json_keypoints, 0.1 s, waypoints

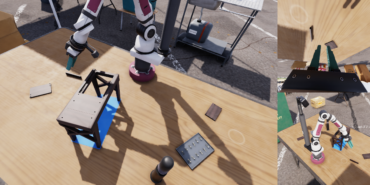R 315 -249 155, 18 -46 -87, 96 27 6, 20. Camera 645 293 619, -59 -28 -76, -49 87 7
{"arm": {"points": [293.1, -193.5, 259.5, 296.1, -254.0, 154.1, 334.3, -243.2, 156.5]}}

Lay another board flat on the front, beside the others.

{"arm": {"points": [260.3, -232.6, 213.3, 256.4, -289.2, 105.7, 295.1, -279.9, 106.8]}}
